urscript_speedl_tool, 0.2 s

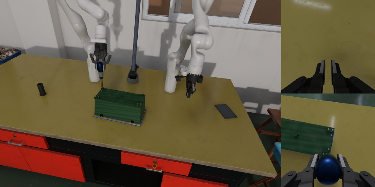R -230 507 994, -2 90 -43, -100 0 4, 35. L 310 577 836, 0 100 0, 0 0 100, 11. Camera 809, 3 58 82, 100 -5 0

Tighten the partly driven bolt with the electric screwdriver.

speedl(in_tool([0.008, 0.004, -0.015, 0.00, 0.00, 0.00]), a=5) # right
rq_move(180) # right
speedl(in_tool([0.000, 0.000, 0.000, 0.00, 0.00, 0.00]), a=5) # left
rq_move(222) # left
